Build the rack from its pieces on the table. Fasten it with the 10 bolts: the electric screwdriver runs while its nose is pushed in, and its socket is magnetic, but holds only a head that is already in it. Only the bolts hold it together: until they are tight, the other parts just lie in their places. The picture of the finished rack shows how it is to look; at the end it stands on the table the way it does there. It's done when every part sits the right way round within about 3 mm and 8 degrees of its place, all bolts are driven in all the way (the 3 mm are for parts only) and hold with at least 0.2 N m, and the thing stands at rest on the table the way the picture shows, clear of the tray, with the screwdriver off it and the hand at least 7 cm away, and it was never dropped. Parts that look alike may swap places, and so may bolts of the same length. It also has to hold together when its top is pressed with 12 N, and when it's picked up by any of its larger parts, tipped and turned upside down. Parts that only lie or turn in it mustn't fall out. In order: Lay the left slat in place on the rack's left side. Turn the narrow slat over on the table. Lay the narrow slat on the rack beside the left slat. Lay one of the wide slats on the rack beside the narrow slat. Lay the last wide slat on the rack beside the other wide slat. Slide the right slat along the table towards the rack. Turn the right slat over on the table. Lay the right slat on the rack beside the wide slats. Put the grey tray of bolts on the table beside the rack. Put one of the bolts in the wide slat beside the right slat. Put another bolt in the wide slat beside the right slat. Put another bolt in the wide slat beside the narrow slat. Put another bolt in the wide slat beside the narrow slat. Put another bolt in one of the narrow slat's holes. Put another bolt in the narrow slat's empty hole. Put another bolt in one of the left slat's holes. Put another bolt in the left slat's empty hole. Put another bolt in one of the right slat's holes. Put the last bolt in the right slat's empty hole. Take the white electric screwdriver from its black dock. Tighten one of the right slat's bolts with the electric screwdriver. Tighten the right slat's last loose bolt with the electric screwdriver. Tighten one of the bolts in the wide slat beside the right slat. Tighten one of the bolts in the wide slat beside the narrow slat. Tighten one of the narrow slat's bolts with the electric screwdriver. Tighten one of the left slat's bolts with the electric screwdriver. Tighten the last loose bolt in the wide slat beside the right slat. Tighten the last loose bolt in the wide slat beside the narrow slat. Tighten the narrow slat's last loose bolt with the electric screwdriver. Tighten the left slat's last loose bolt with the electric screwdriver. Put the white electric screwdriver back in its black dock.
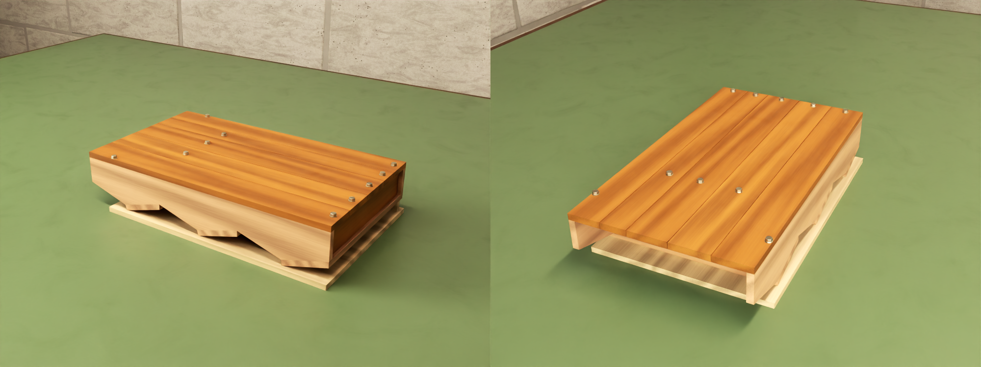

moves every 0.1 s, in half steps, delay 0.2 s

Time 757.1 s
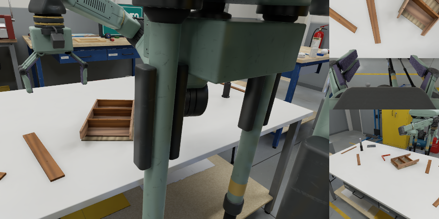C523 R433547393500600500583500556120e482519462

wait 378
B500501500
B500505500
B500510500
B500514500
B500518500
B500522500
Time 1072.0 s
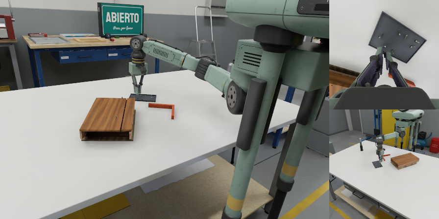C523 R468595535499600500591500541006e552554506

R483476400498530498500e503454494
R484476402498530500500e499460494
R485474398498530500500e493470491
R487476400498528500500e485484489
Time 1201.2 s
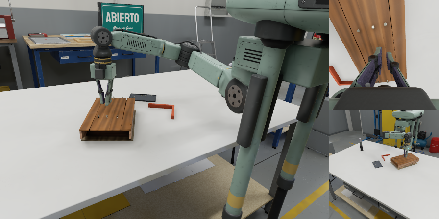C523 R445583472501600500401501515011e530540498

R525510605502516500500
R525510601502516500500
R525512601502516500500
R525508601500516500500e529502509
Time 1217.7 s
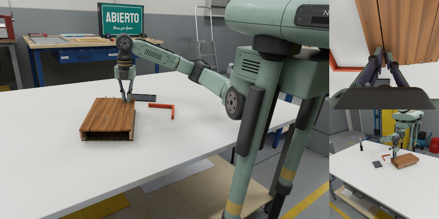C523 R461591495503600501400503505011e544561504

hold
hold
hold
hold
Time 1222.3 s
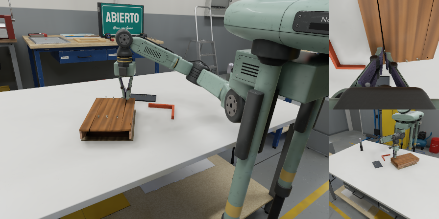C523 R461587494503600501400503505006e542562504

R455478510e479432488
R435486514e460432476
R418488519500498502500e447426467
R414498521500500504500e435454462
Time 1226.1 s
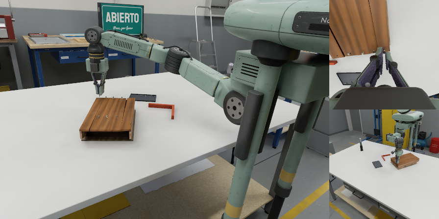C523 R429587502502600501400502505006e515545489

R502506500
R502504500
R500502500
R498502500
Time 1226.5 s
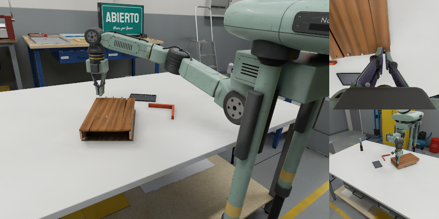C523 R429588502502600501400502505006e516546489

R500502500
R500504500
R500504500
R500504500
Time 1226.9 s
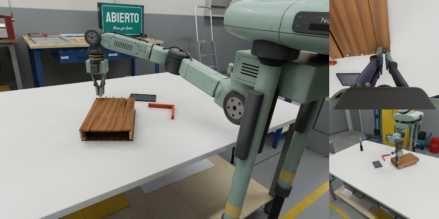C523 R429588502502600501400502505006e516546489

R500504500
R500504500
R500504500
R500504500
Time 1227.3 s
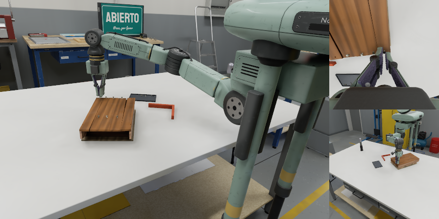C523 R429589502502600501400502505006e516546489

hold
hold
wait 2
Re471598491
hold
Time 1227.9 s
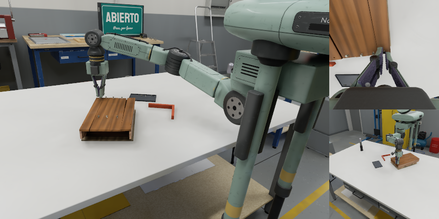C523 R429590502502600501400502505006e516547489

hold
hold
hold
hold
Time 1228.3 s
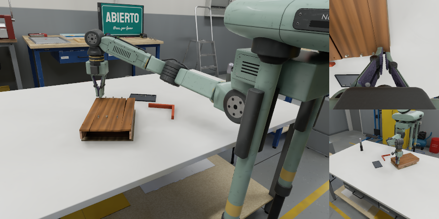C523 R429590501502600500400502505005e512559488

hold
hold
hold
hold
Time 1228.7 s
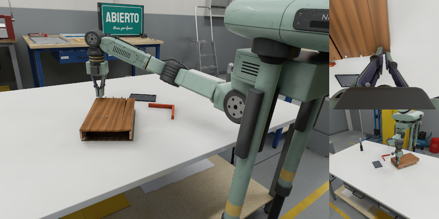C523 R429590501502600501400502505005e512559488

hold
hold
hold
hold
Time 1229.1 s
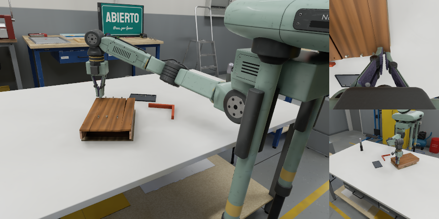C523 R429590501502600501400502505005e512559488

hold
hold
hold
hold
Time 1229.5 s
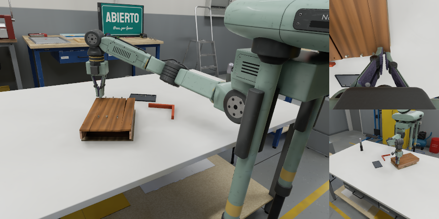C523 R429590501502600501400502505005e512559488

hold
hold
hold
hold
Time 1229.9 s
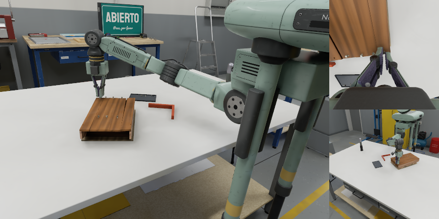C523 R429590501502600501400502505005e512559488

hold
hold
hold
hold
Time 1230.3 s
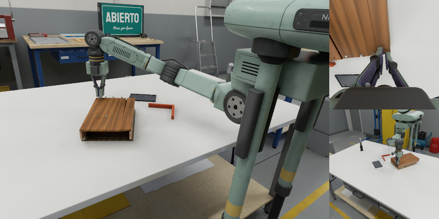C523 R429590501502600501400502505005e512559488

hold
hold
hold
hold
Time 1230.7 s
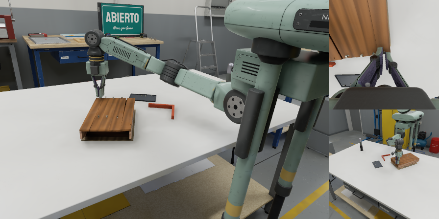C523 R429590501502600501400502505005e512559488

hold
hold
hold
hold
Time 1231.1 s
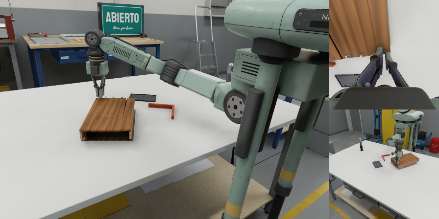C523 R429590501502600501400502505005e512559488

hold
hold
hold
hold
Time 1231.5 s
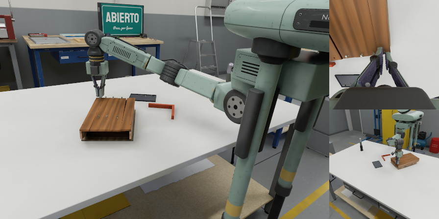C523 R429590501502600501400502505005e512559488

hold
hold
hold
hold
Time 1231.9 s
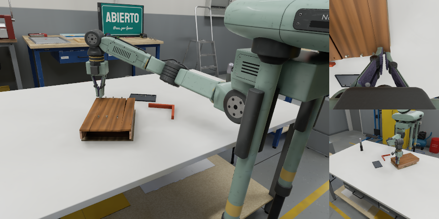C523 R429590501502600501400502505005e512559488

hold
hold
hold
hold
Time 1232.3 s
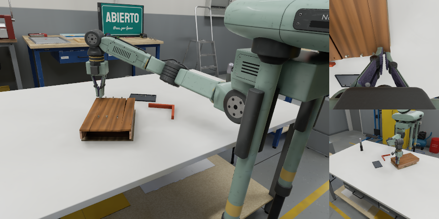C523 R429590501502600501400502505005e512559488

hold
hold
hold
hold
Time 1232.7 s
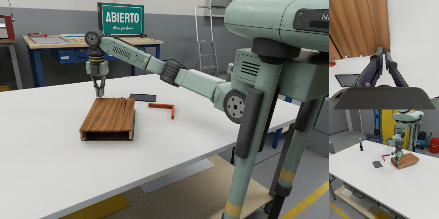C523 R429590502502600501400502505005e512559488

hold
hold
hold
hold
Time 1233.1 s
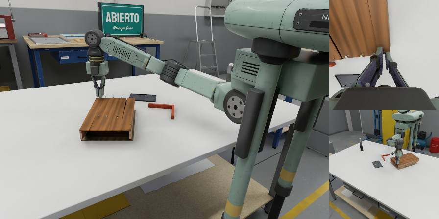C523 R429590502502600501400502505005e512559488

hold
hold
hold
hold
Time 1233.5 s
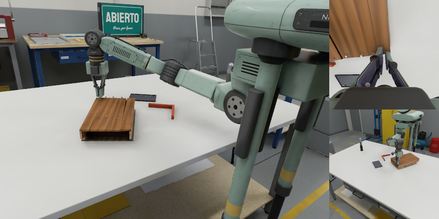C523 R429590502502600501400502505005e512559488

hold
hold
hold
hold
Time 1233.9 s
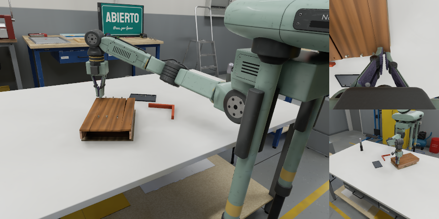C523 R429590502502600501400502505005e512559488

hold
hold
hold
hold
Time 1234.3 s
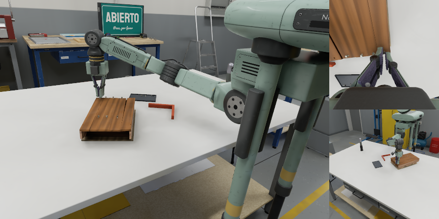C523 R429590502502600501400502505005e512559488

hold
hold
hold
hold
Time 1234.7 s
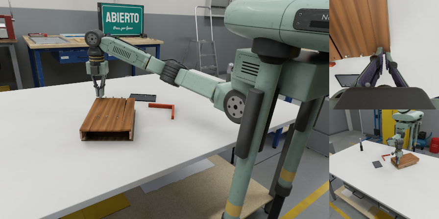C523 R429590502502600501400502505005e512559488

hold
hold
hold
hold
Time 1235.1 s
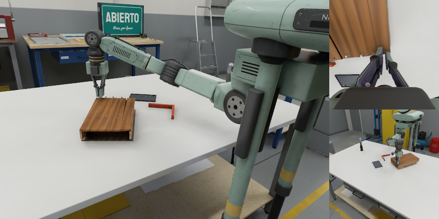C523 R429590502502600501400502505005e512559488

hold
hold
hold
hold
